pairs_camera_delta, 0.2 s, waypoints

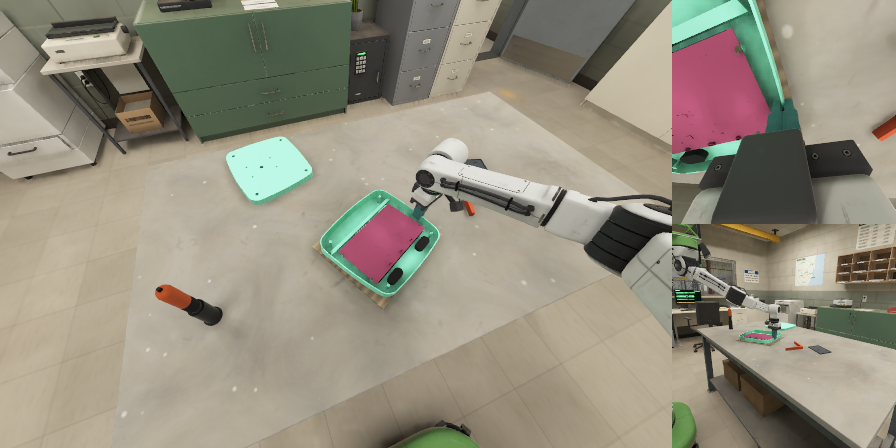R 267 -33 740, -1 56 83, 76 -53 37, 4. Base. Head -20 56. Camera 1398, 0 -56 -83

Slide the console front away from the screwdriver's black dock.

position x=+8 y=+3 z=-1 rotation rx=+0.5 ry=+0.7 rz=+0.1 grip=-3 | base forward=+0 left=+0 turn_left=+0.0
